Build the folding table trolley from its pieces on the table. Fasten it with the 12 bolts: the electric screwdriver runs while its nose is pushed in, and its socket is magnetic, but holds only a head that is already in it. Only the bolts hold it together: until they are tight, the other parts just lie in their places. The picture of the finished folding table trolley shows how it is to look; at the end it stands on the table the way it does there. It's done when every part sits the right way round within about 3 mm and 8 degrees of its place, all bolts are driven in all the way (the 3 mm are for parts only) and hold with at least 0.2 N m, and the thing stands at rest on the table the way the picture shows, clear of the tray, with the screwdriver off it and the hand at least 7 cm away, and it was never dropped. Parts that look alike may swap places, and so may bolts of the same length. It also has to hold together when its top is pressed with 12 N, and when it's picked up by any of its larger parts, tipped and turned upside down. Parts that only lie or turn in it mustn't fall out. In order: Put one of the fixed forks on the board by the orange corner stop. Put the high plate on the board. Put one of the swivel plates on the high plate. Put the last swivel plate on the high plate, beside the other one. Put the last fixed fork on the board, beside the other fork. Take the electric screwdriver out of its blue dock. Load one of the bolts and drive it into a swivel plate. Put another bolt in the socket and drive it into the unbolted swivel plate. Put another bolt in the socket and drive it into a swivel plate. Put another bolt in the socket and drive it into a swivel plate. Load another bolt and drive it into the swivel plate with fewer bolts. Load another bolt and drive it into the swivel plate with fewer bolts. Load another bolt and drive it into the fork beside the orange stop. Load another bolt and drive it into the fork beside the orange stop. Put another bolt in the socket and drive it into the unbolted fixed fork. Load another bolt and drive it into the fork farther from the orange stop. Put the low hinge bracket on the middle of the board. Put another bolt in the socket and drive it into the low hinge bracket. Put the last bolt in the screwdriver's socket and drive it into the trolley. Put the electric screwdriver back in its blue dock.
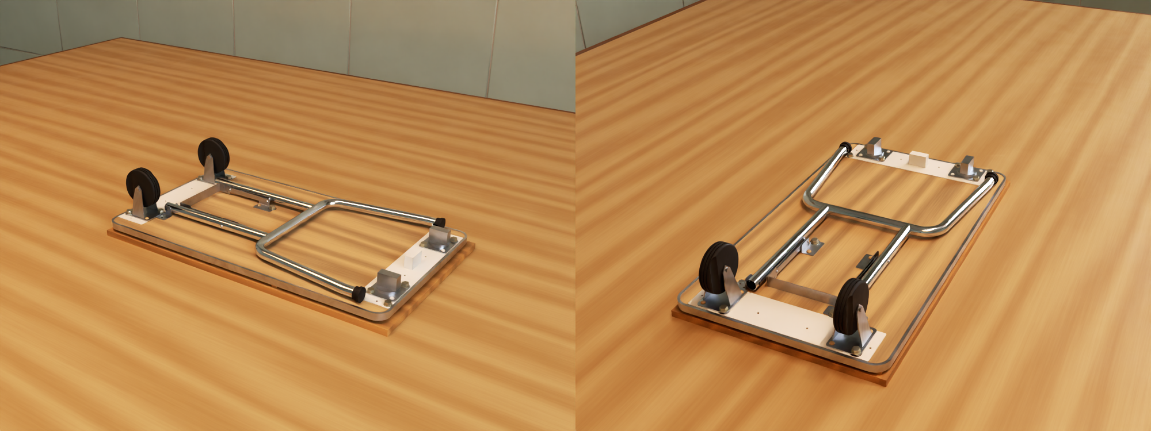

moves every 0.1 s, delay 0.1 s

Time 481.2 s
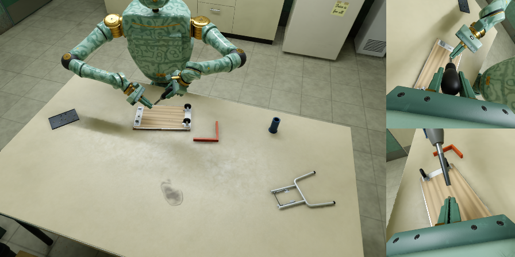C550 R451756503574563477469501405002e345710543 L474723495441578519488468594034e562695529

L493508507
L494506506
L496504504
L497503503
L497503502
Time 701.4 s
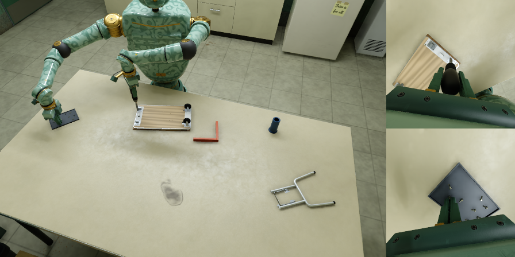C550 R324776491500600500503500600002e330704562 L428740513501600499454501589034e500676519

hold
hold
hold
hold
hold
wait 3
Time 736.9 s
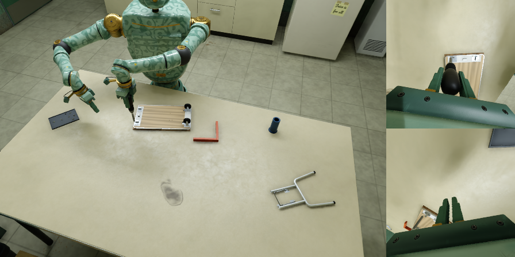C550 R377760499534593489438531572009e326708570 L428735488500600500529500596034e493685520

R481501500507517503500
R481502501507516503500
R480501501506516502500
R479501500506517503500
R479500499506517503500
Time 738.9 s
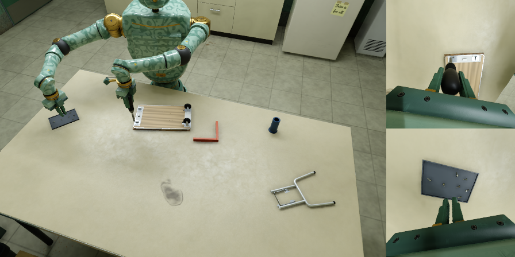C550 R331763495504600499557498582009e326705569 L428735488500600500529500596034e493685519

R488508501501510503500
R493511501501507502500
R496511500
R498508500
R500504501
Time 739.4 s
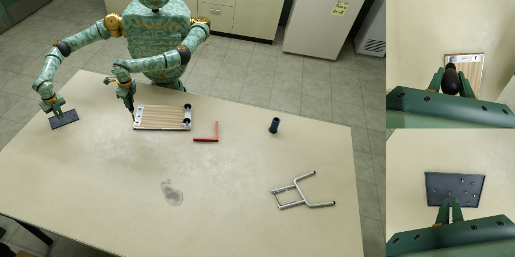C550 R326769495501600501568499573009e327707568 L428735488500600500529500596034e493685520

hold
hold
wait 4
R501499500500501500500
hold
hold
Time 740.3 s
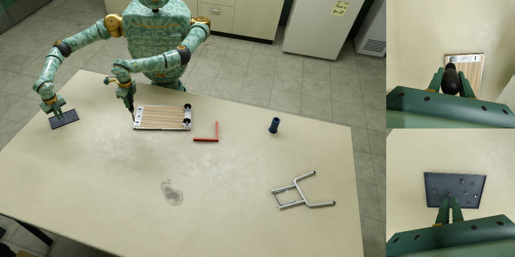C550 R326769495501600501568499573009e327707568 L428735488500600500529500596034e493685520

R500499501
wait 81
R500500501 L500500500
R500501500 L500501500
R500504500500501501500 L500503501
R500507500500502501500 L501506501
R500508501 L501507501
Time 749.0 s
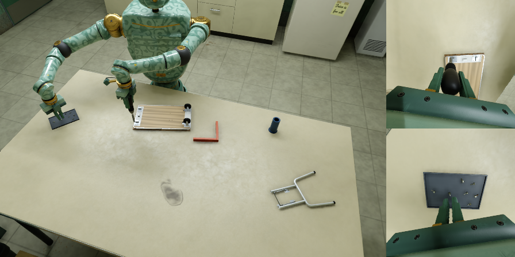C550 R326770495500600501569499573009e328708568 L428736488500600500529500596034e493685520

R501508500500501500500 L500506501
R501507500499501500500 L500504501
R500506501
R500504501500500500500 L501499500
R500502501 L501499499
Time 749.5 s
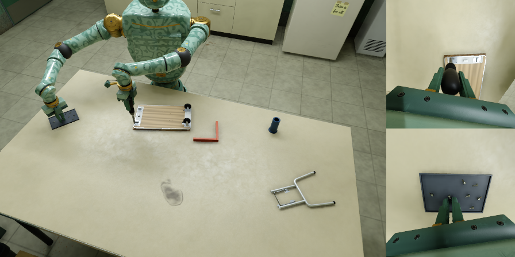C550 R326775495500600500570500571009e328710568 L428740488500600500529500596034e493687519

R500501500500500500497
L502498501
R500500501 L502499503
L501499503
L499499503
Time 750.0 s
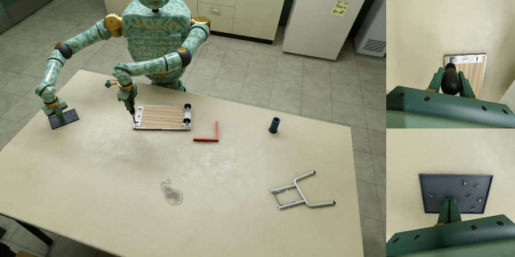C550 R326776495500600501570499571003e328710567 L428740488500600499529500596034e494687519

L498499501
L498499500
L499499498
hold
L501500500
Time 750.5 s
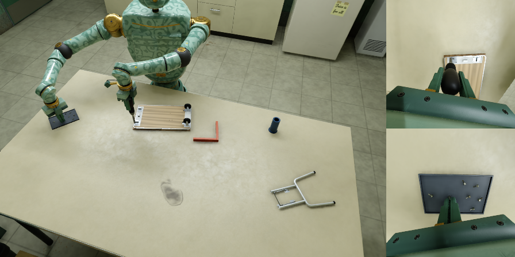C550 R326776495500600501570499571003e328710567 L428740488500600500529500596034e493687519

L501501501
hold
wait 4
L501500500
L501499500
L501498501
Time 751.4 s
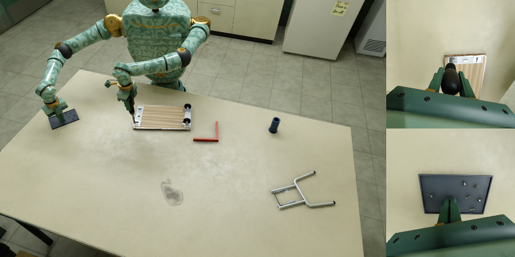C550 R326776495500600501570499571003e328710567 L428740488500600500529500596034e493688519

hold
L500498501
L500500500
L500500499
hold
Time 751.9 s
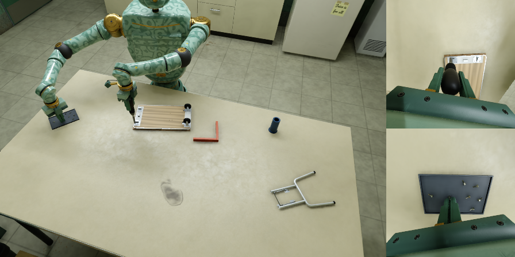C550 R326776495500600501570499571003e328710567 L428740488500600500529500596034e494687519

hold
L501498501
L501498502
L500499502
L499500501
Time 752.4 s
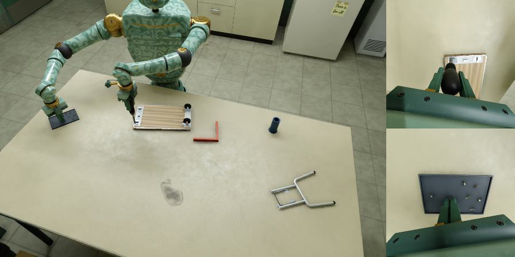C550 R326776495500600501570499571003e328710567 L428740488500600499529501596034e494688519

hold
L500499499
hold
hold
L500499501
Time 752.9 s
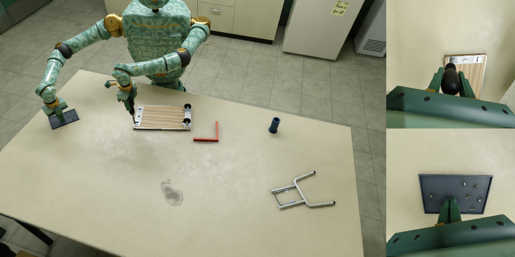C550 R326776495500600501570499571003e328710567 L428740488500600500529500596034e493688519

hold
hold
L501499501
hold
L500499501
hold
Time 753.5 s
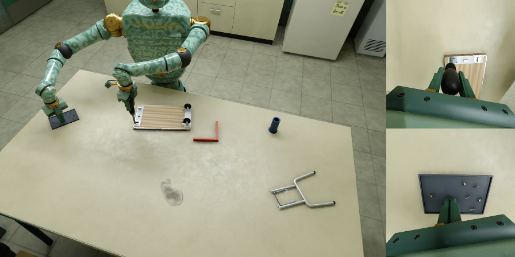C550 R326776495500600501570499571003e328710567 L428740488500600500529500596034e494688519

hold
hold
hold
hold
hold
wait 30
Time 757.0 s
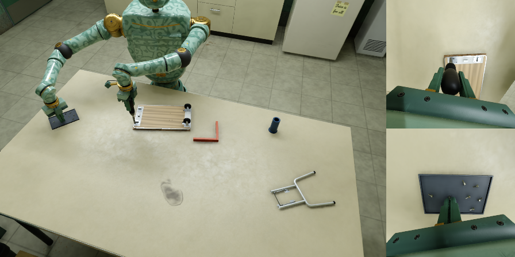C550 R326776495500600501570499571003e328710567 L428740488500600500529500596034e493688519

hold
hold
hold
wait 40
R500498500
R501495501 L501500501
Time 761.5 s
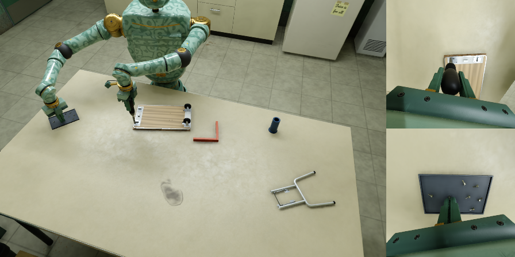C550 R326776495500600501570499571003e328710567 L428740488500600500529500596034e493688519

R502489502500499500500
R504484504500497499500 L501501501
R509482509499494498500 L501501501
R514482515499490498500 L501502501
R518483519500487497500 L500504501
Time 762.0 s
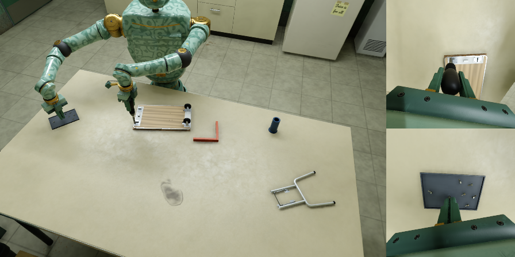C550 R328770497501600500567499575003e326707570 L428741488500600499529501596034e494688519

R520484520499484496500 L500505501
R521486521499483495500
R522488523499482495500 L501504501
R523489521499482495500
R524490519498482495500 L501505501
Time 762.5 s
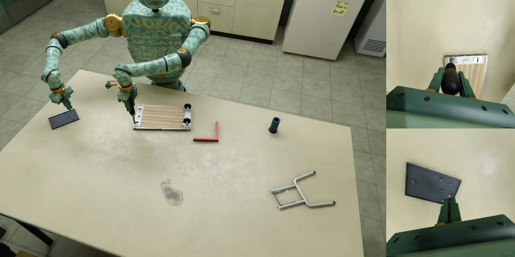C550 R339762508508600499542497591003e322701580 L428742488500600499529501596034e494689519

R524491517498482495500 L500505500
R524492516498482495500 L500505500
R524492515498482495500 L500505500
R524492514497482495500
R524492513496483495500
